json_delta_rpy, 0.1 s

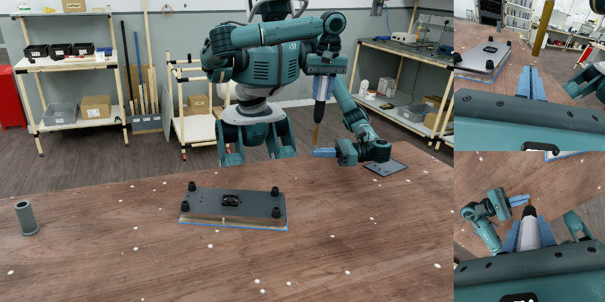R 432 14 332, 0 0 -100, -35 -94 0, 29. L 435 23 133, -35 -94 -6, -94 35 0, 2. Base. Camera 1293 -551 656, -85 26 -47, 29 96 1

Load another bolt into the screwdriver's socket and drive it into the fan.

{"right": {"position": {"x": 0.1, "y": 0.1, "z": -4.3}, "grip": 0.00}, "left": {"grip": 0.04}}
